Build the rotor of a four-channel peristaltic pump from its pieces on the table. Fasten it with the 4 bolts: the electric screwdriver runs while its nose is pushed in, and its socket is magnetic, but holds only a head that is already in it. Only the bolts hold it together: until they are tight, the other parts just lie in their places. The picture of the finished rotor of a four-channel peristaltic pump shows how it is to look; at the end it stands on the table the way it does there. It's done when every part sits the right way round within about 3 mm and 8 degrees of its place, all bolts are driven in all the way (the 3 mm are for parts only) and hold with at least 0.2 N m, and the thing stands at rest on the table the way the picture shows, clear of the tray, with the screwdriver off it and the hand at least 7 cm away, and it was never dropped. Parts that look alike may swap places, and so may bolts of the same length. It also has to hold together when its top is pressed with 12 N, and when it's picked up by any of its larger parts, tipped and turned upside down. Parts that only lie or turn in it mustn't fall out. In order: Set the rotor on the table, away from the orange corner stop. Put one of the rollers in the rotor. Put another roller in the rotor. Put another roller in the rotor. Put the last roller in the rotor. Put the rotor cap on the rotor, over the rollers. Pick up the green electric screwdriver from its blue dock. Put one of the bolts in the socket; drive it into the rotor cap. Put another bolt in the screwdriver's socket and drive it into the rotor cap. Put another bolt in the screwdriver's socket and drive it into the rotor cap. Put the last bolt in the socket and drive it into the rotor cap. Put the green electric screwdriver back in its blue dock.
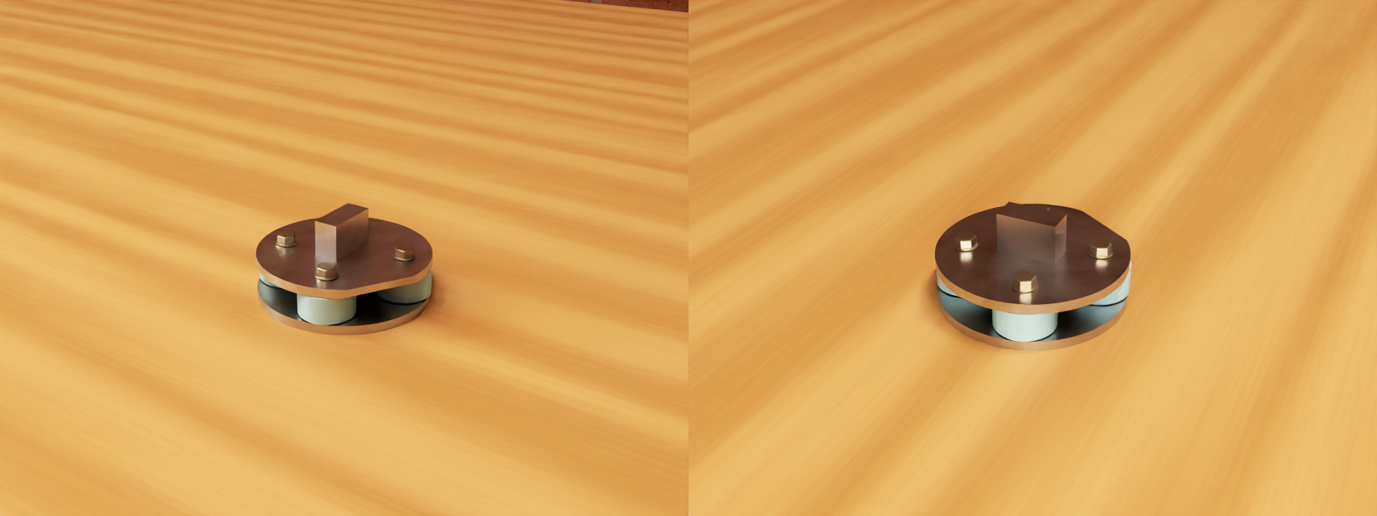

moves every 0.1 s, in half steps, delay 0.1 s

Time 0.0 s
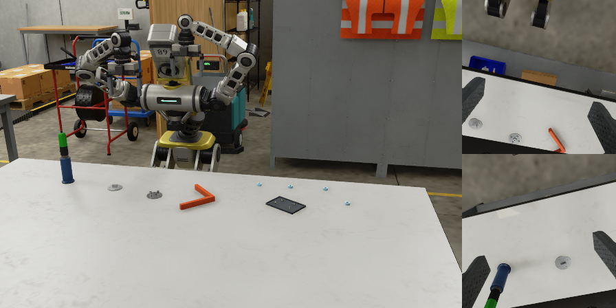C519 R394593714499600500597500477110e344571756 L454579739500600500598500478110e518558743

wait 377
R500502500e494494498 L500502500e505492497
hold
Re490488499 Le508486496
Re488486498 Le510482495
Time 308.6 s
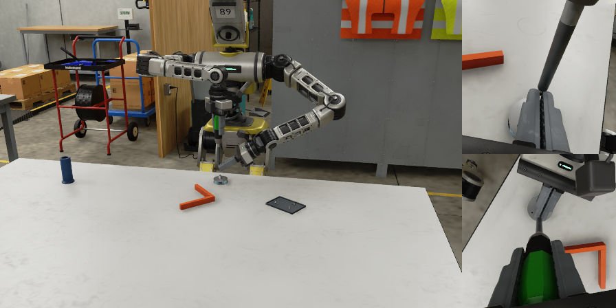C519 R487621669499600500562500421027e421561696 L487655669414551497496500600002e599601689

R500500500500464500500
R500500500500462500500
R500500500500462500500
R499500502500462500500
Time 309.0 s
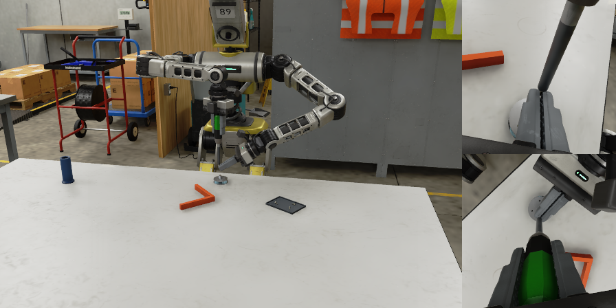C519 R487621669499600500581501442027e420562696 L487655669414551497496500600001e599601689

R499500502500462500500
R500500500500462500500
R500500500500464500500
R502500501500464500500
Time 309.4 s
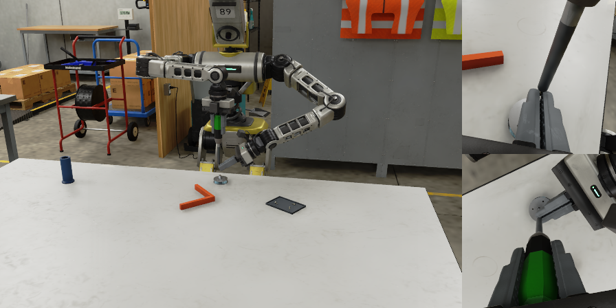C519 R487620669499600500593501464027e420562696 L487655669414551497496500600002e599601689

R500500500500462500500
R500500500501462498500
R500500500501468498500
R502500501500474500500
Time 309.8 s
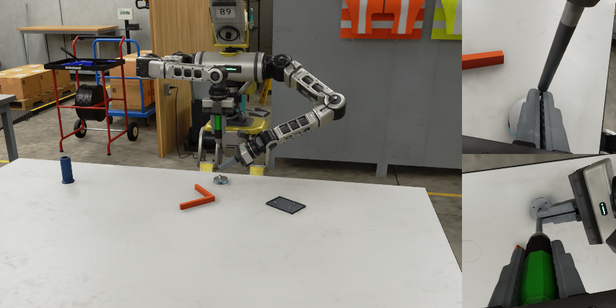C519 R487621669499600500600501494027e420563696 L487655669414551497496500600002e599601690

R502500501500482500500
R502500501500490500500
R500500500501496498500
hold
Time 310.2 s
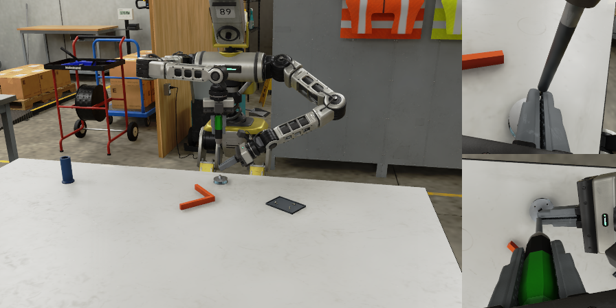C519 R487621669499600499600501506027e420563696 L487655669414551497496500600002e599601690

hold
hold
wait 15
R502500501500502500500
R502500501500506500500
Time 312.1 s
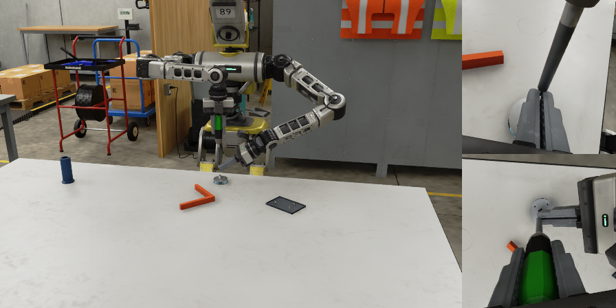C519 R487621669499600500600501506027e420563696 L487655669414551497496500600002e599601690

R500500500501512498500
R500500500501522498500e497494501
R500500500501530498500
R502500501500534500500 L500498500
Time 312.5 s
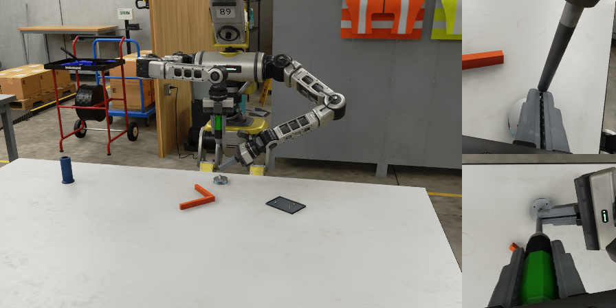C519 R487621669499600500600501496027e420563696 L487655669414551497496500600002e599601690

R502500501500536500500
R500500500501538498500
R500500500501538498500
R500500500500538500500
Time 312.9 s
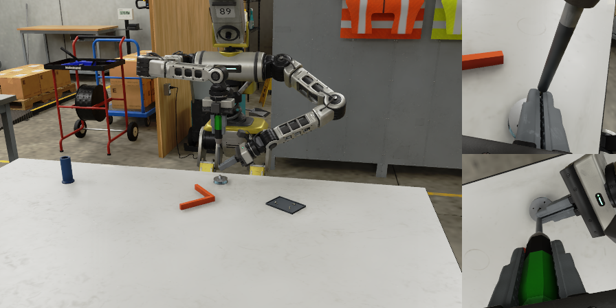C519 R487621669499600500594501466027e420562696 L487655669414551497496500600002e599601690

R502500501500538500500
R500500500500538500500
R500500500500538500500
R500500500500538500500
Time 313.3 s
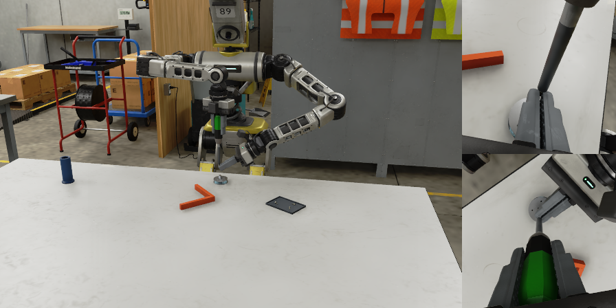C519 R487621669499600500581501441027e421561696 L487655669414551497496500600002e599601690

R500500500500536500500
R500500500500534500500
R500500500500532500500
R500500500500526500500
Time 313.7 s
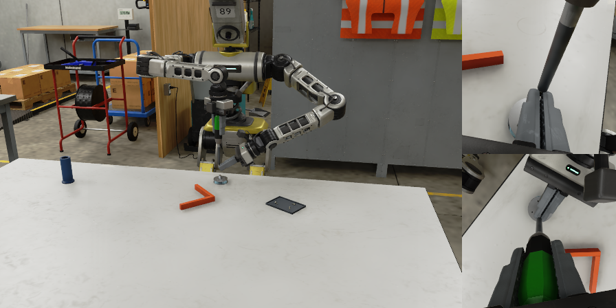C519 R487621669499600500562501421027e421561696 L487655669414551497496500600002e599601690

R499500502500516500500
R499500502500508500500
R500500500500504500500
hold
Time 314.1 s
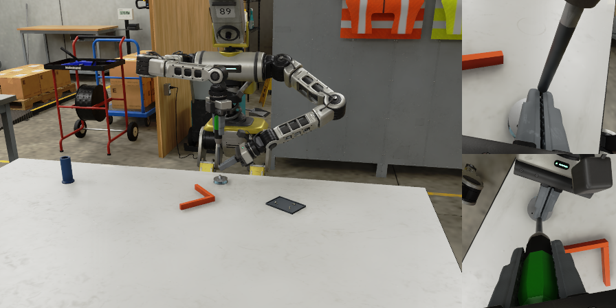C519 R487621669499600500553500415027e420561696 L487655669414551497496500600002e599601690

hold
hold
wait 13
R500500500500498500500
L499498502
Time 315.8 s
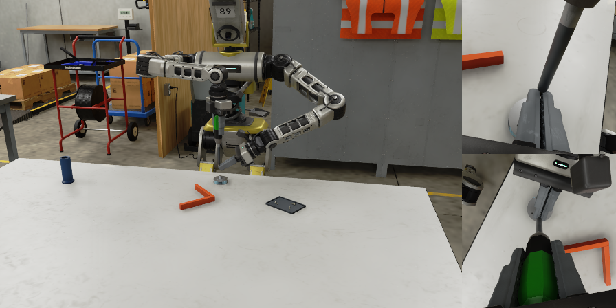C519 R487621669499600500552500415027e421561696 L487655669414551497496500600002e599601690

R499500502500492500500
R500500500500486500500
R500500500500478500500
R500500500500470500500 L500498500
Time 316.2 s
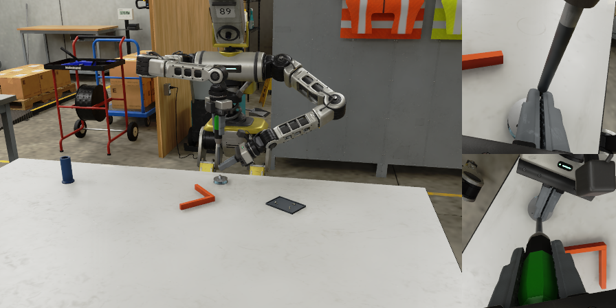C519 R487621669499600500561501421027e421561696 L487655669414551497496500600002e599601689

R500500500500464500500
R500500500500462500500
R500500500500462500500e499496502
R500500500500462500500
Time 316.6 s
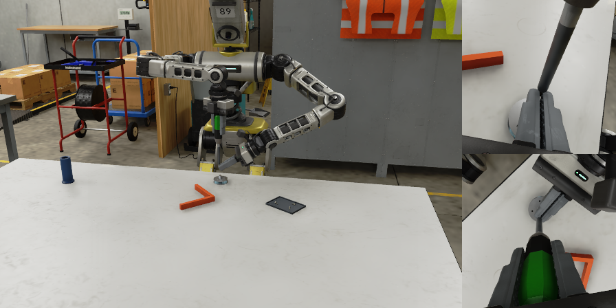C519 R487621669499600500578501438027e421562696 L487655669414551497496500600002e599601690

R500500500500462500500
R500500500498462499500
R500500500498462499500
R500500500500464500500
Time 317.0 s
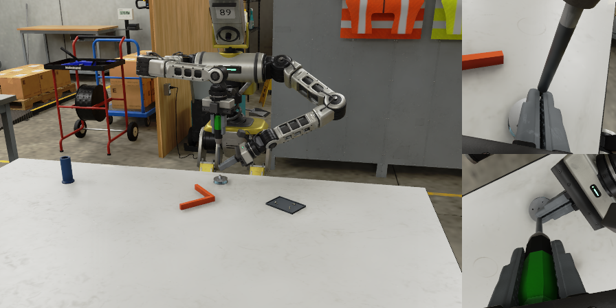C519 R487621669499600500594501466027e420562696 L487655669414551497496500600002e599601689

R500500500500464500500
R500500500501462498500
R500498500501464498500
R500500500500470500500
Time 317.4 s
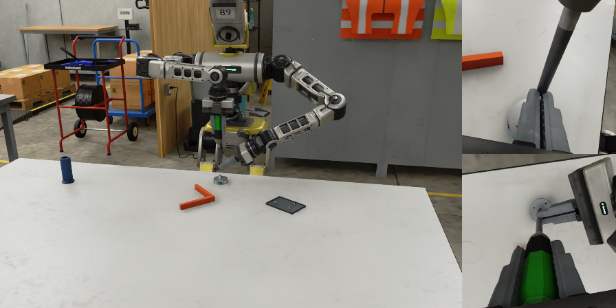C519 R487621669499600500600501493027e420563696 L487655669414551497496500600001e599601689

R502498501498478499500
R500498500498486499500
R500498500500492500500
hold
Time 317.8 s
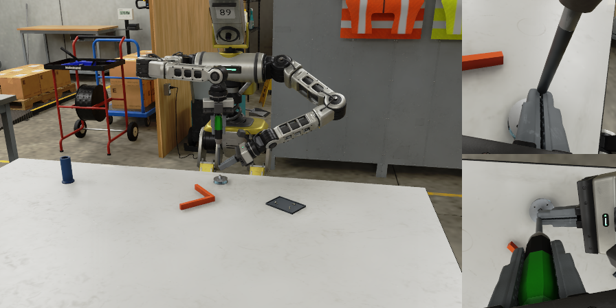C519 R487621669499600500600501506027e420563696 L487655669414551497496500600001e599601689

hold
hold
hold
hold
hold
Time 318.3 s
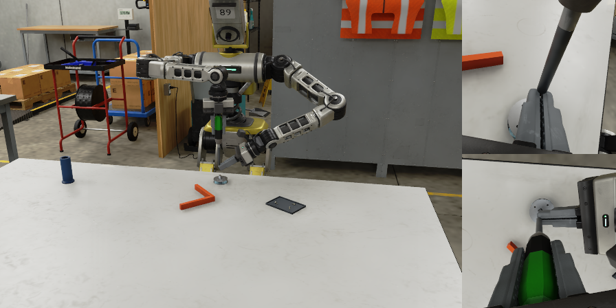C519 R487621669499600500600501506027e420563696 L487655669414551497496500600001e599601689

hold
hold
hold
hold
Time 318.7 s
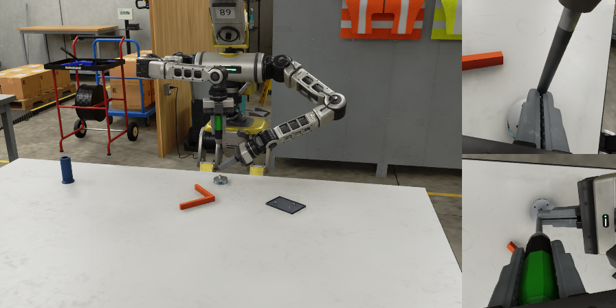C519 R487621669499600500600501506027e420563696 L487655669414551497496500600001e599601689

hold
hold
hold
hold
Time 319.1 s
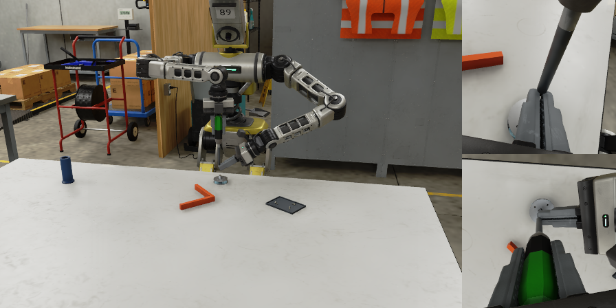C519 R487621669499600500600501506027e420563696 L487655669414551497496500600002e599601689

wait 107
L500500500500500500540
L500500500500500500540
L500500500500500500540
L500500500500500500524
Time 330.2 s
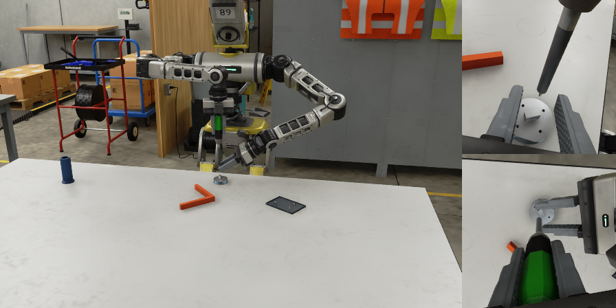C519 R487621669499600500600501506027e420563696 L487655669414551497496500600044e599601689

hold
hold
L500502500
L500508500
L500516500
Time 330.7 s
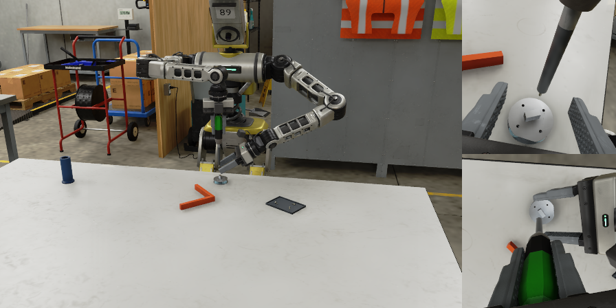C519 R487621669499600500600501506027e420563696 L487655669414551497496500600066e599601690

L498524499
R499502497500502500500 L497532501
R494506492500506500500 L497538501499500502500
R494512487500508500500 L500536500
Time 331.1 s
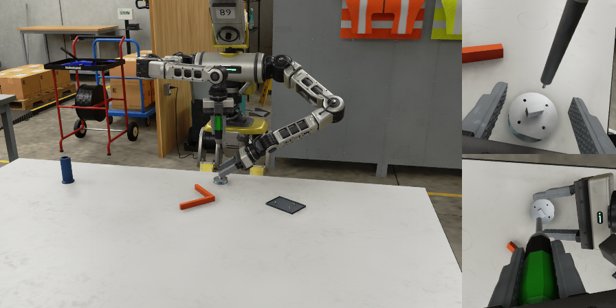C519 R487621669499600500600501505027e420564696 L487661669414551497496500600066e597606691

R494516487500510500500 L500528500
R493522489500508500500 L500520500498500499496
R496524492500506500500 L500512500
R499522496 L500506500500500500496
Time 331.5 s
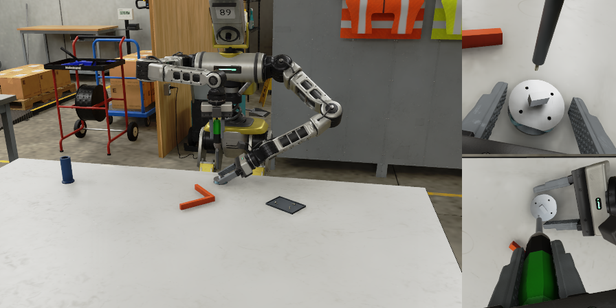C519 R485626666499600500600501499027e420566696 L487667669414550497497501600062e596610693

R501518498 L500502500
R500516500 L500502500
R500510500
R502504501
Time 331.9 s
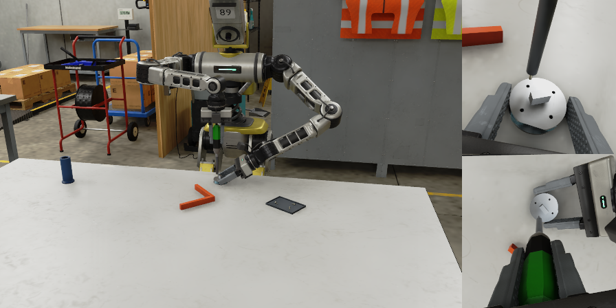C519 R485630666499600500600501498027e420568696 L487667669413550497497501600058e596610693

hold
L500502500500500500503
L500502500500500500460
L500502500500500500460
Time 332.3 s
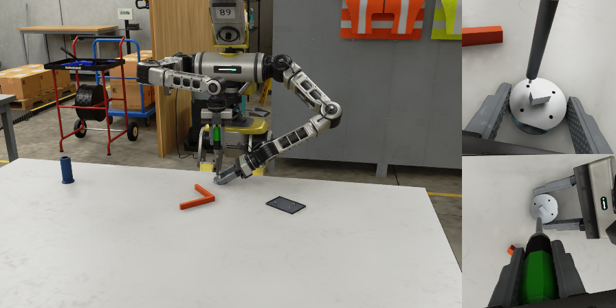C519 R486630666499600500600501498027e420568696 L487667669413550497497500600061e596610693

L500502500498500499460
L500502500500500500490
L500502500500500500490
L500502500500500500490
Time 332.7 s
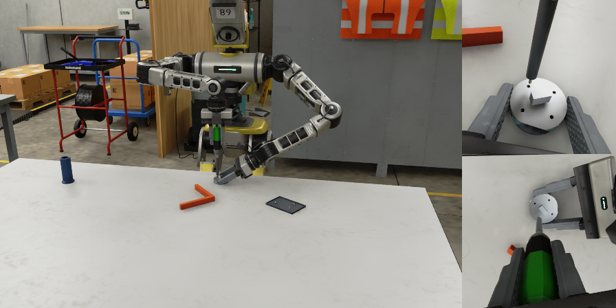C519 R486630666499600500600501498027e420568696 L487667669413550497497500600055e596611694

hold
hold
hold
hold
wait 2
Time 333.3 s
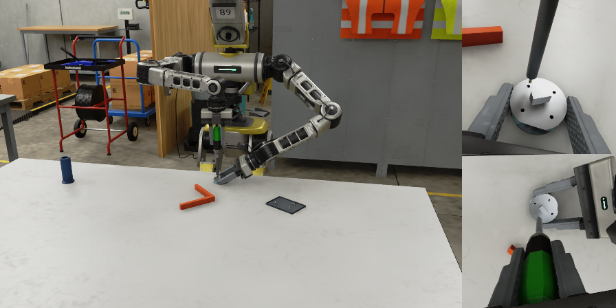C519 R486630666499600500600501498027e420568696 L487667669413549497497500600055e596611694

hold
hold
hold
hold
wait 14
